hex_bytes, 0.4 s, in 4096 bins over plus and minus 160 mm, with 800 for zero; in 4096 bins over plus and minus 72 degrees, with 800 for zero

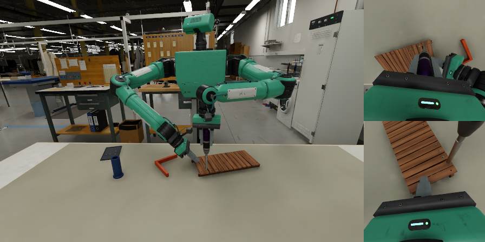R 54 478 761, 67 74 -6, -8 -1 -100, 0. L 93 345 687, 0 100 0, -97 0 25, 29. Base. Camera 515, -1 33 94, 100 4 0

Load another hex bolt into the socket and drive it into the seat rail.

800800800800800800F7E7F67EF814800800800FF3800800800
